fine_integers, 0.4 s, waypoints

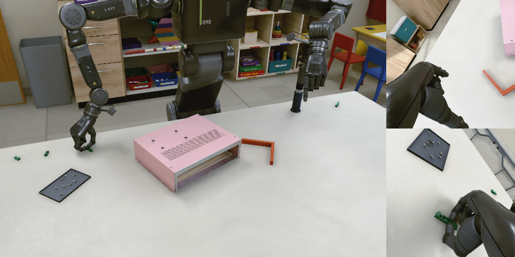R 177 -586 -2, 0 0 -100, 52 -85 0, 0, tips 18 35 106, 19 55 108, 6 44 64, -10 41 58, -21 41 53. L 441 210 254, -1 0 -100, -82 58 1, 72, tips 15 12 123, 15 -105 124, 7 -44 74, -10 -40 66, -21 -39 60. Base. Camera 1395 -541 792, -81 27 -52, 32 95 0
17718,-58585,-242,-30242,-8466,61,8,1773,3483,10621,1859,5545,10813,629,4436,6426,-965,4085,5837,-2138,4079,5253,44058,20986,25354,14388,-27843,-46,7158,1507,1216,12303,1527,-10493,12397,655,-4391,7429,-999,-4036,6604,-2148,-3920,5994,0,0,0

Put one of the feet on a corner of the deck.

17742,-58559,497,-30242,-8464,63,7,1824,3834,10493,1963,5185,10646,628,4438,6407,-1063,4195,5727,-2072,4005,5297,44053,21000,25352,14384,-27837,-39,7162,1550,1233,12300,1516,-10589,12389,657,-4390,7419,-1004,-4045,6591,-2123,-3918,5983,-7,-13,0
